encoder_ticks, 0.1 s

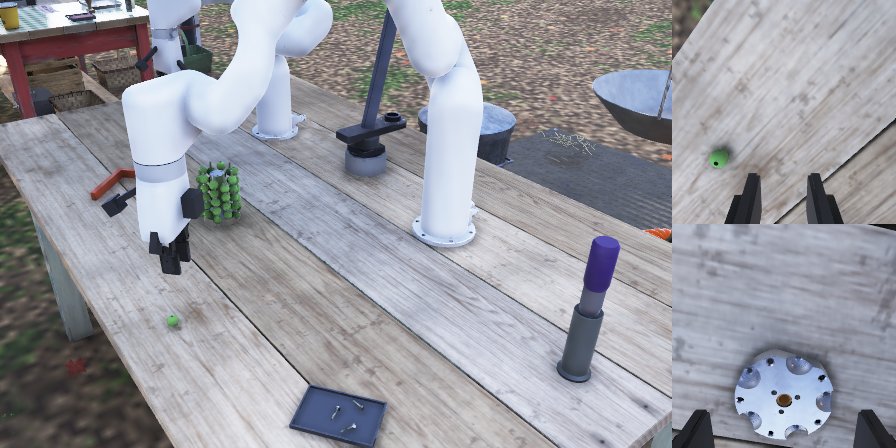R joints 25 -74 -89 134 -78 80 -33, 189 -718 58, 0 0 -100, 20 -98 0, 85. L joints 46 26 -38 112 22 49 -52, 581 230 93, 0 0 -100, -74 -67 0, 30. Camera 860 1068 644, -50 -70 -51, -81 59 0
2337,1201,1039,3577,1164,2959,1678,85,2572,2349,1611,3323,2295,2604,1458,30

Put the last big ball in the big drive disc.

2337,1201,1038,3576,1165,2959,1678,85,2497,2413,1623,3268,2336,2609,1441,30
